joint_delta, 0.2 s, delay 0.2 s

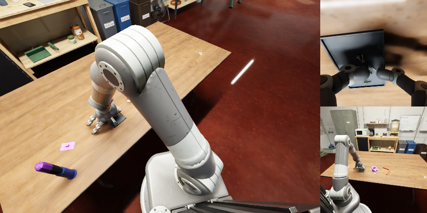R joints -43 30 1 116 -14 20 -71, 474 379 15, 24 17 -95, -48 88 4, 11, tips 0 -19 157, 30 118 163, 0 15 158, -30 117 163. Torso joints 642. Base. Camera 10 143 740, 56 -11 -82, -19 -98 0

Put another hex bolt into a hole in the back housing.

R495502494510502475512501t500500501i500506495m500502502r500507494
